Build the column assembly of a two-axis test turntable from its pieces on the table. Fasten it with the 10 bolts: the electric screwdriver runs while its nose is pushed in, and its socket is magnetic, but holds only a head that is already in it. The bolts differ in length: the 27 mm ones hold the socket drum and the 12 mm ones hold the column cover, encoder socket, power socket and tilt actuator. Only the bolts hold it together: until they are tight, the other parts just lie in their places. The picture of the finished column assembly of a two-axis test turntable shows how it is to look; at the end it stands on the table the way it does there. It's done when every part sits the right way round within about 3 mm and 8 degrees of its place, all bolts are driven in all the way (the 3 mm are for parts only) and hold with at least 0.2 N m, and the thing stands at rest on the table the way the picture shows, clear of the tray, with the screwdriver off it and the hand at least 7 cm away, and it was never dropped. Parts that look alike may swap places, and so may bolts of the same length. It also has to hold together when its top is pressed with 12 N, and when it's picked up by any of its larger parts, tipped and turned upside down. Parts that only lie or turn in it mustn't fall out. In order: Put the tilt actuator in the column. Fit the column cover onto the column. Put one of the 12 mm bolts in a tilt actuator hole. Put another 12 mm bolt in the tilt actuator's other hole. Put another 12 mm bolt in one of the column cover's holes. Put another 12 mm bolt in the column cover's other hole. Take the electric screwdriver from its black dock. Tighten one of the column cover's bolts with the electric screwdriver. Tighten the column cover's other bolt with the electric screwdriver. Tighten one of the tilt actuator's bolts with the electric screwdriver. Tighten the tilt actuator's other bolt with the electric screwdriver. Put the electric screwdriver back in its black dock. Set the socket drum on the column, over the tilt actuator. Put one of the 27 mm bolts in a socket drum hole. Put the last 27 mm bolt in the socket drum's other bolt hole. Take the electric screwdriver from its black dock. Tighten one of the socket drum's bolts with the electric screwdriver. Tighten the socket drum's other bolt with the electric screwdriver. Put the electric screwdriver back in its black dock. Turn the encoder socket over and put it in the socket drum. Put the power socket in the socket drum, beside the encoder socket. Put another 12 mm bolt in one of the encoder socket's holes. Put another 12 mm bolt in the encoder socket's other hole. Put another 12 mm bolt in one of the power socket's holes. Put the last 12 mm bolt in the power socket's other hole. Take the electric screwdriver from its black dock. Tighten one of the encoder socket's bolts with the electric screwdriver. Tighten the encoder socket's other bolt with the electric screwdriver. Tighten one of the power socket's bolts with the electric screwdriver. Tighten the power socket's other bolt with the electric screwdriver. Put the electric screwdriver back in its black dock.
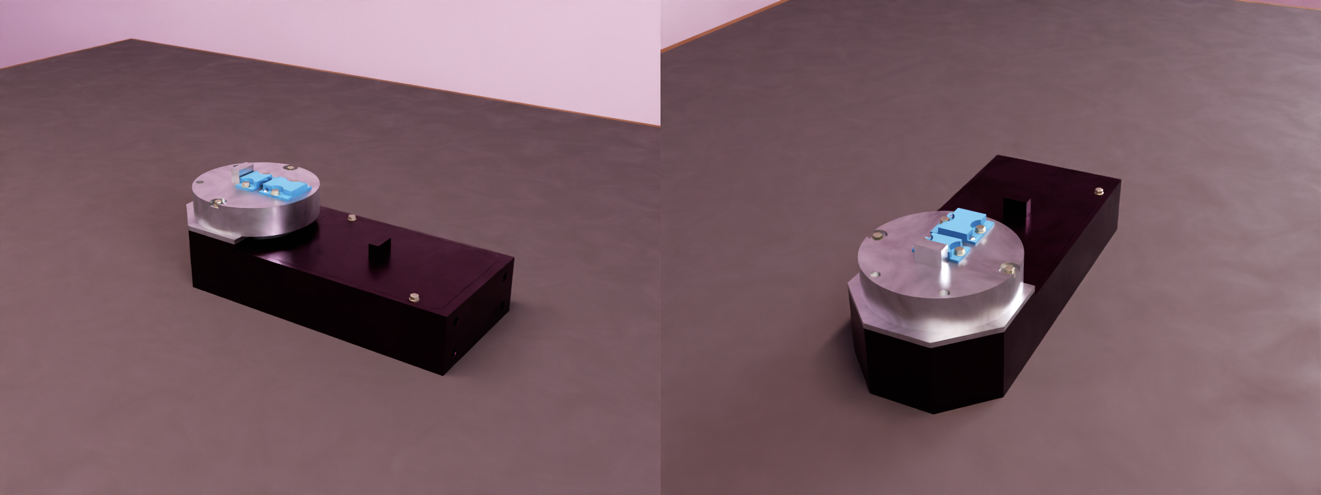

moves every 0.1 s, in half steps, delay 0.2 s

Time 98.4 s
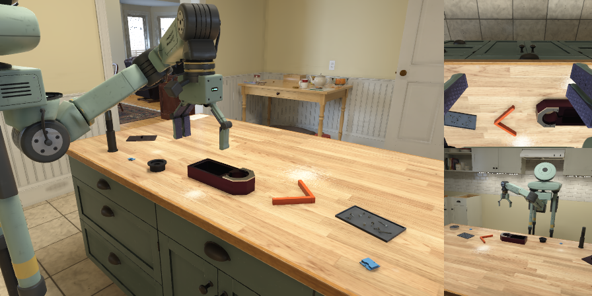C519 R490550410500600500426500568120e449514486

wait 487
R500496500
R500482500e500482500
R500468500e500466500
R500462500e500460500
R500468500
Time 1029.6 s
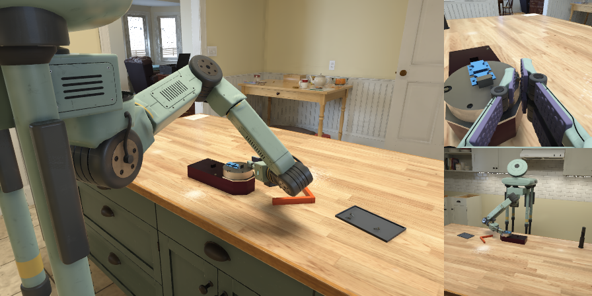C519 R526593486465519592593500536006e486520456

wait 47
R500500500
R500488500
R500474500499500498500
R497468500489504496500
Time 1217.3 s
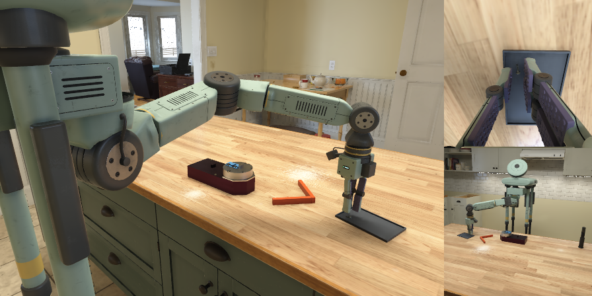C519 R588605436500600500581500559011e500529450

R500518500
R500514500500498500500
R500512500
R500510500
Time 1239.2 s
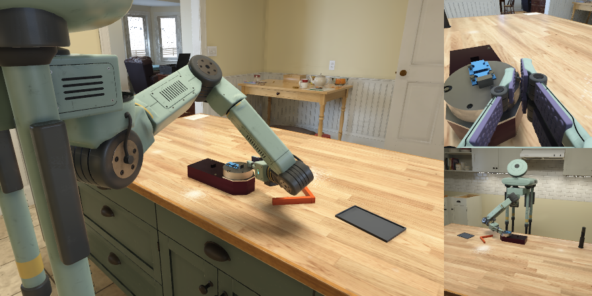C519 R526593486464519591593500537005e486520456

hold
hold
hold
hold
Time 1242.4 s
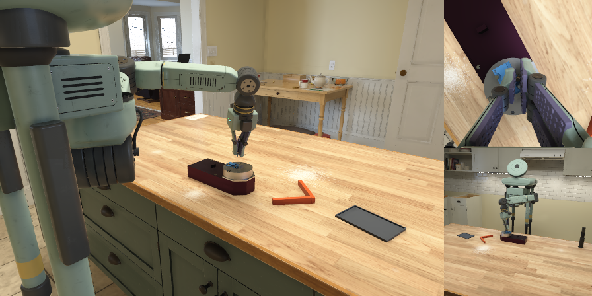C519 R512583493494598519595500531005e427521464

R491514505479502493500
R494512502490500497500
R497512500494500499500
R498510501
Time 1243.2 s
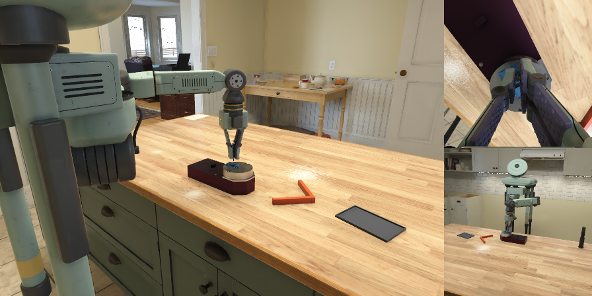C519 R510587494500600500595500530005e424527465

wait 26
R500502500
R501506502
R501508502
R500508500
R500506500
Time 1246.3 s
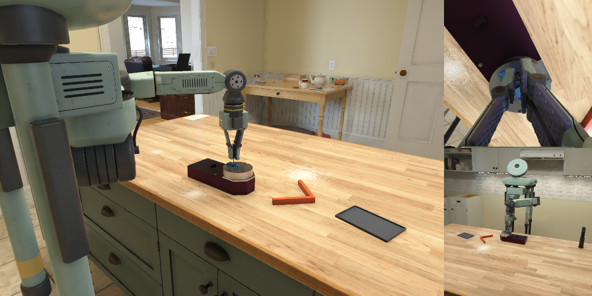C519 R510587495500600500595500530005e424527465

R500506500
R500506500
R500506500
hold
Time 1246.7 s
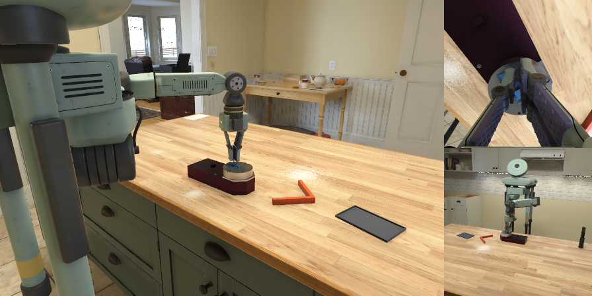C519 R510589495500600500595500530005e424528465

hold
hold
hold
hold
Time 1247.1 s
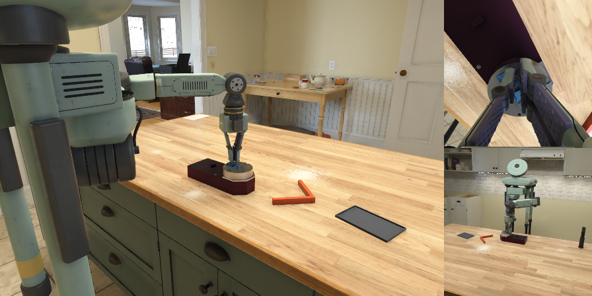C519 R510589495500600500595500530005e424529465

hold
hold
hold
hold
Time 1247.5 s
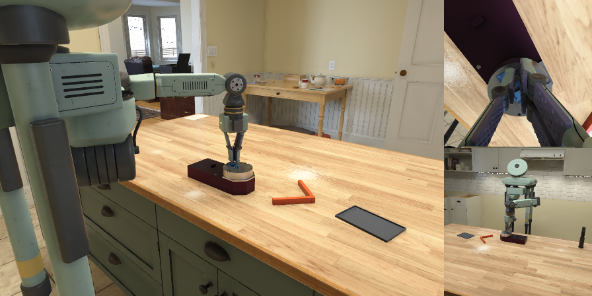C519 R510589495500600500595500530005e424529465

hold
hold
hold
hold
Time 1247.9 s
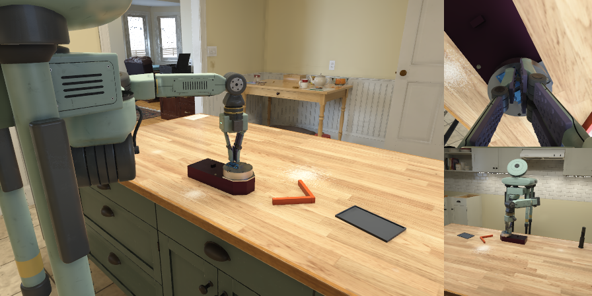C519 R510589495500600500595500530005e424528465

hold
hold
hold
hold
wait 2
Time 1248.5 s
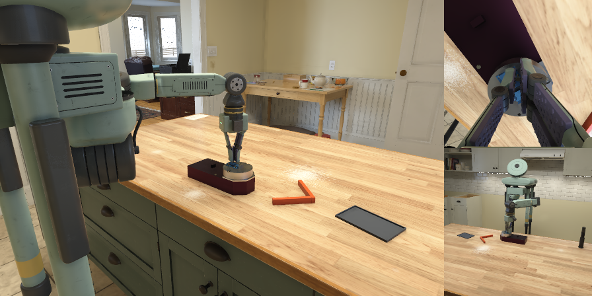C519 R510589495500600500595500530005e424528465

hold
hold
hold
hold
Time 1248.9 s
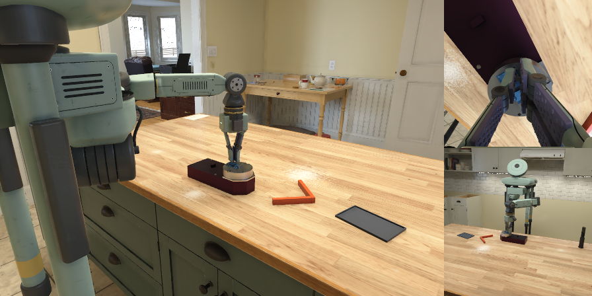C519 R510589495500600500595500530005e424528465

hold
hold
hold
hold
hold
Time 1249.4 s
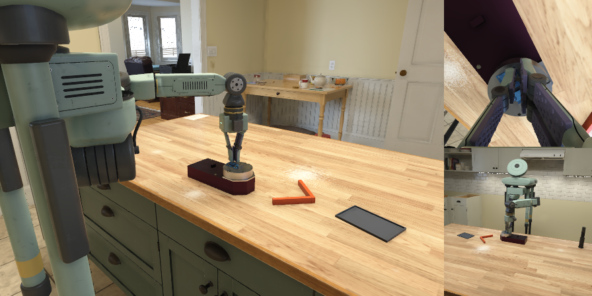C519 R510589495500600500595500530005e424528465

hold
hold
hold
hold
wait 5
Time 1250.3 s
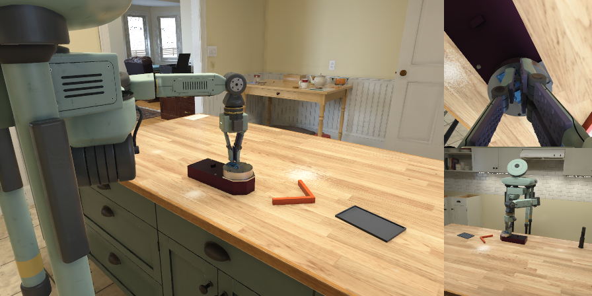C519 R510589495500600500595500530005e424528465

hold
hold
hold
hold
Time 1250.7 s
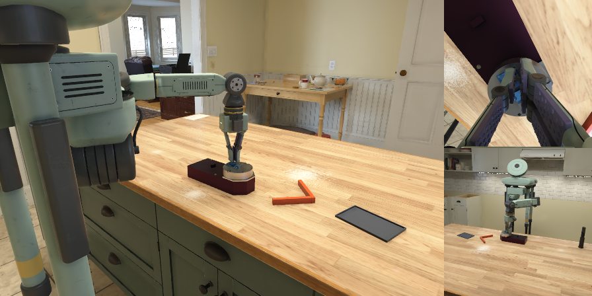C519 R510589495500600500595500530005e424528465

hold
hold
hold
hold
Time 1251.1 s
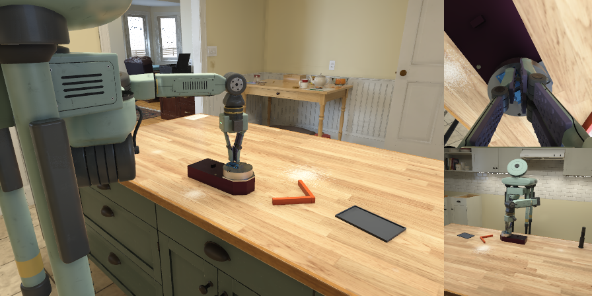C519 R510589495500600500595500530005e424528465

hold
hold
hold
hold
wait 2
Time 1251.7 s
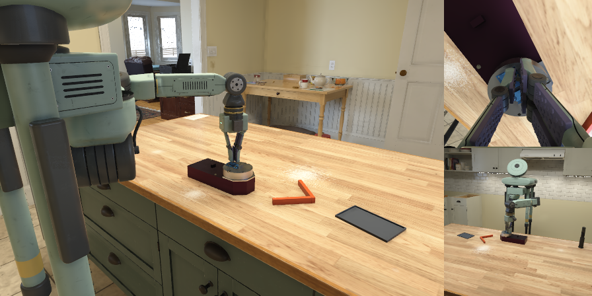C519 R510589495500600500595500530005e424528465

hold
hold
hold
hold
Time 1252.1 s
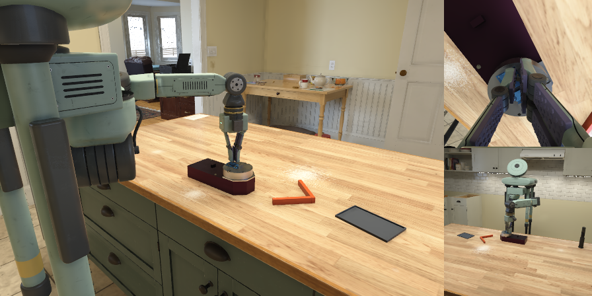C519 R510589495500600500595500530005e424528465

hold
hold
hold
hold
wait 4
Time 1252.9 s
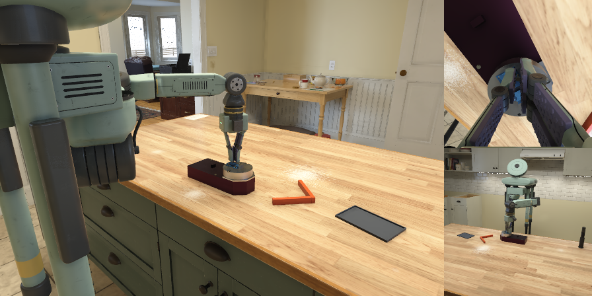C519 R510589495500600500595500530005e424528465

hold
hold
hold
R500502500500500500514
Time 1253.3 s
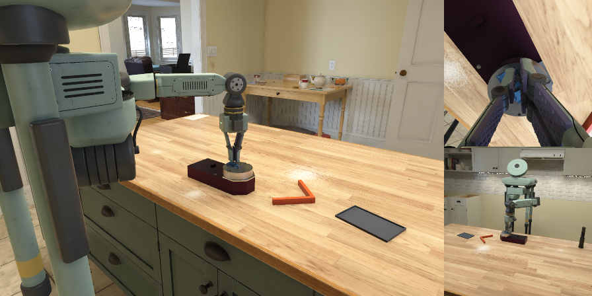C519 R510589495500600500595500530005e424528465

R500502500500500500509
hold
hold
R500498500
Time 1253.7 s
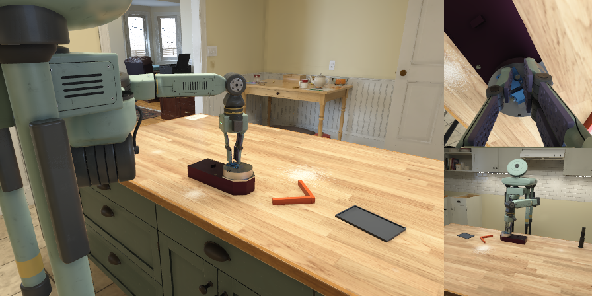C519 R510589495500600500595500530015e424529465

R500492500
R500486500
R498478501
R494472502500502500540
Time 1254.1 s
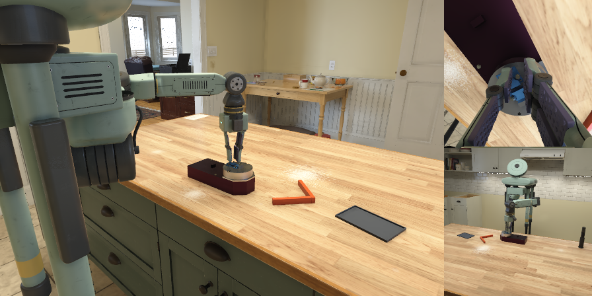C519 R510588495500600500595500530015e424528465

R485460504500504500540
R476446509500506500540
R463432514500508500534
R454424519500510500500
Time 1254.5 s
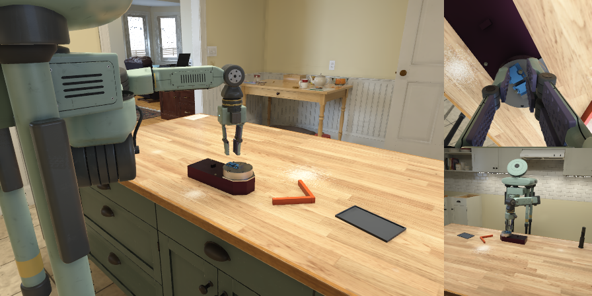C519 R507580496500600500596500528031e423524463

R447416524500514500500
R444416526500514500500
R437426527500516500500
R430436530498518501500
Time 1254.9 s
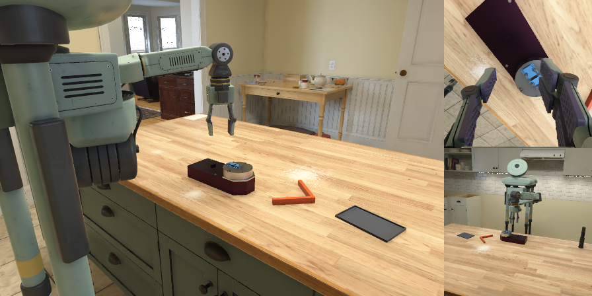C519 R498565500500600500598499520056e418519460

R419452533498518501500
R413466535501520502500
R403484538501522502500
R404498540500524500500
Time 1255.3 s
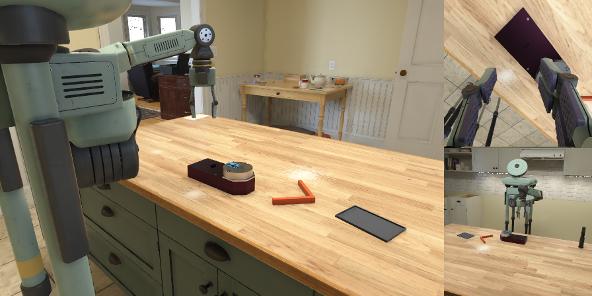C519 R479552507500600500600500505056e409514455

R399510544498524501500
R403516541501524502500
R410520538501522502500
R420520535500520500500e477510487
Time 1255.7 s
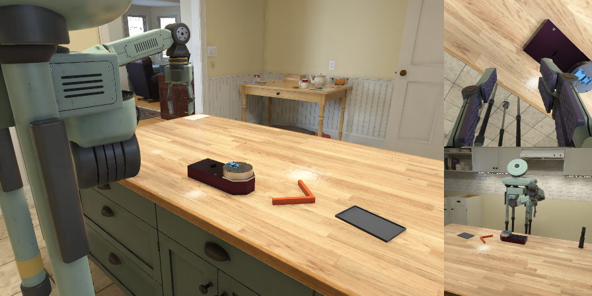C519 R462552515500600500600500490056e403516452

R432522530500516500500e484498487
R446518525501512502500
R464510516501510502500
R475508510
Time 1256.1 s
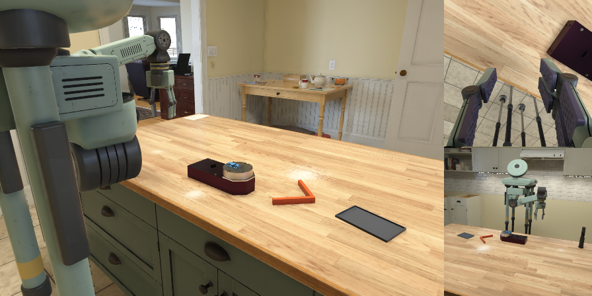C519 R445557522500600500597499477056e397518449

R485504504501504502500
R491502502
hold
hold
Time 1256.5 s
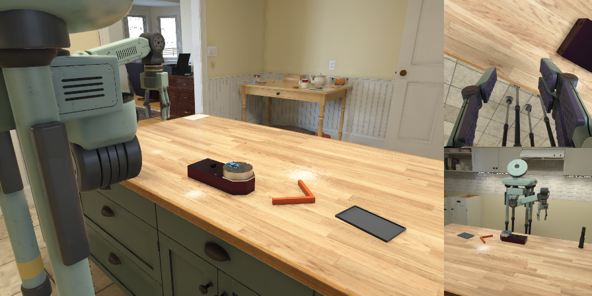C519 R440558523500600500596500472056e395519448

hold
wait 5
B500502500
B500506500
B500511500
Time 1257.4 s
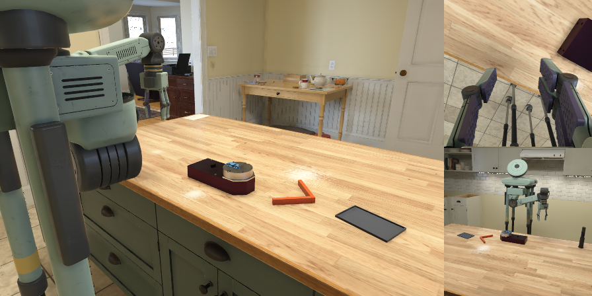C519 R440558523499600500596501472056e395519448

B500516500
B499520500
B499524500
B500528499
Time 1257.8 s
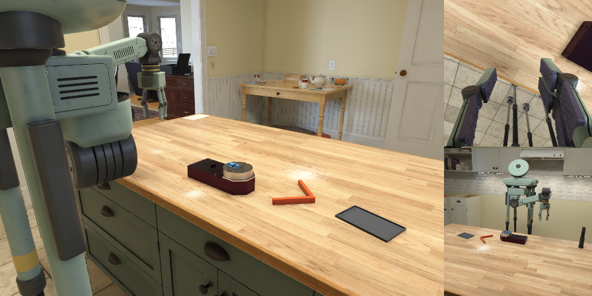C519 R436558528499600500596501472056e391519452

B500532499
B499534499
B499537500
B499540500
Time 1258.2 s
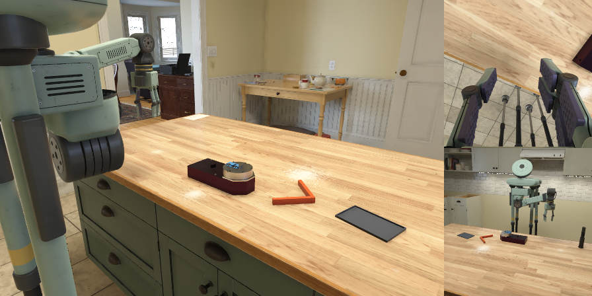C519 R428558535499600500596501472056e384519459

B500542500
B499543499
B499545499
B499546499
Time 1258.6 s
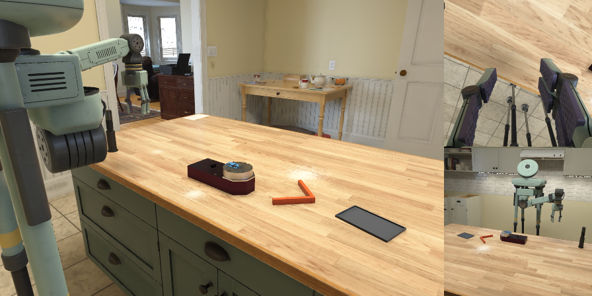C519 R414558548499600500596501472056e369519473

B500546500
B499545500
B499544500
B499543499
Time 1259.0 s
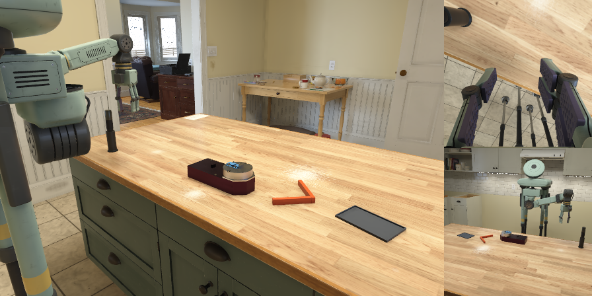C519 R400558561499600500596501472056e355519485

B500541499
B499540499
B499536500
B499533500
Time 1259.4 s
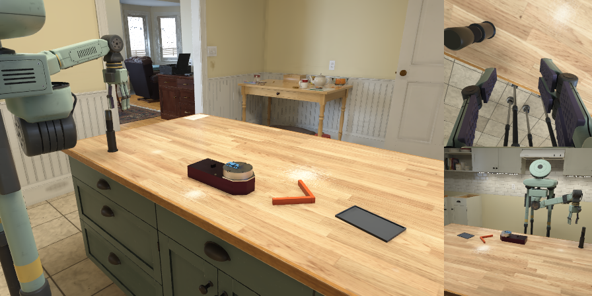C519 R389558571500600500596501472056e345519495

B500530500
B500526500
B500523500
B499518500
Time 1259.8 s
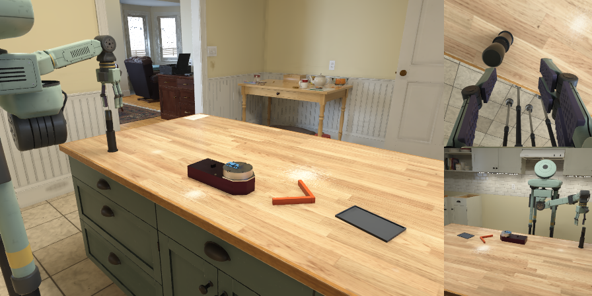C519 R378558581499600500596501472056e332519506

B500514499
B500510499
hold
hold
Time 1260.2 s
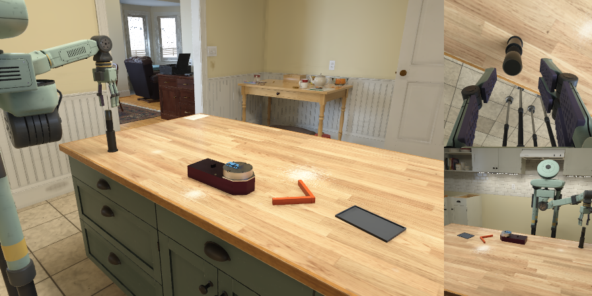C519 R373558585500600500596500472056e328519510

hold
hold
hold
hold
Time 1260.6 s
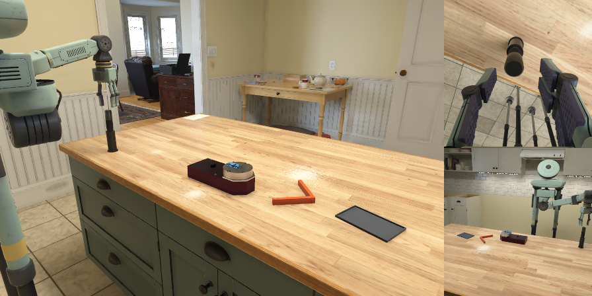C519 R374558585499600500596501472056e328519510

hold
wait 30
R497506500
R494514499
R493520501500498500500
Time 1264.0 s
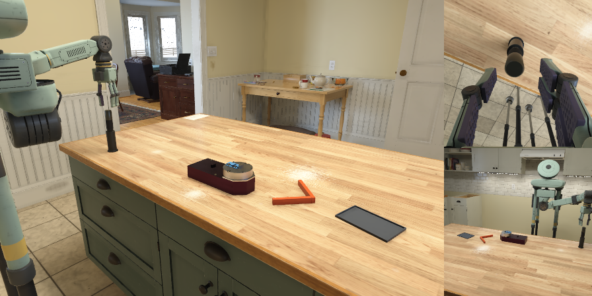C519 R373558585499600500596501472056e328519510

R493522501
R494528499
R497538500
R498544501
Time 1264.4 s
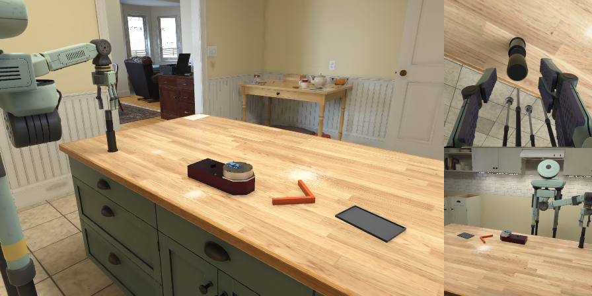C519 R372562585499600500596501472056e326521510

R498542501
R500530500
R501520502
R500512500
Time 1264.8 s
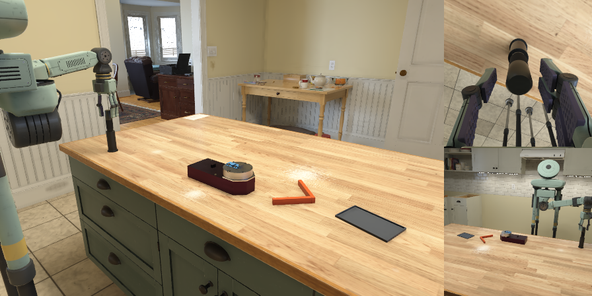C519 R372571585499600500596501472056e324525510

R500506500
hold
R500500500500500500460
R500500500499500498460
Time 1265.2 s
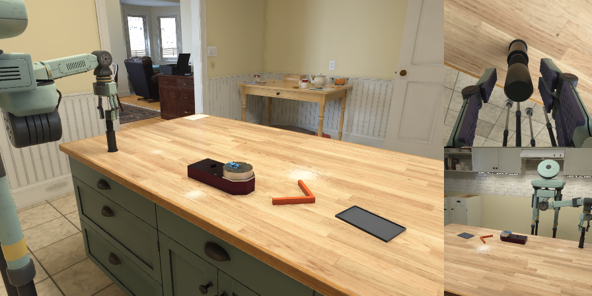C519 R372573585499600500596501472056e324526510

R500500500499500498460
R500500500500500500460
R500500500500500500463
hold
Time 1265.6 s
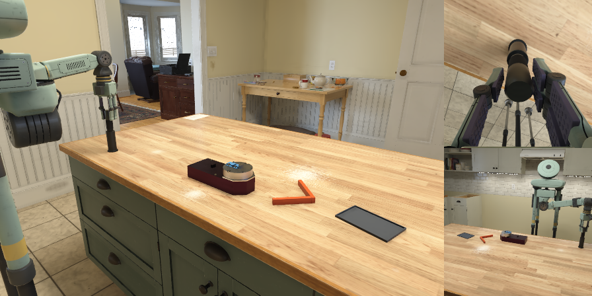C519 R372573585500600500596500472030e324526510

hold
hold
hold
hold
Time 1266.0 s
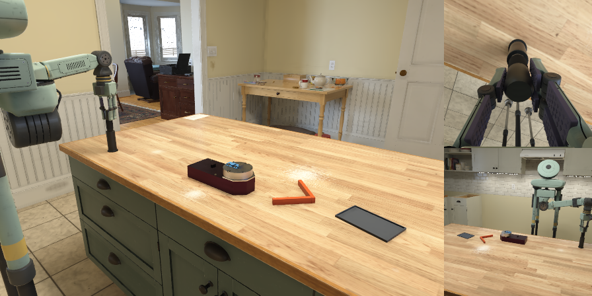C519 R372573585500600500596500472029e324526510

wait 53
R500494500
R500484500
R499474498
R500468497
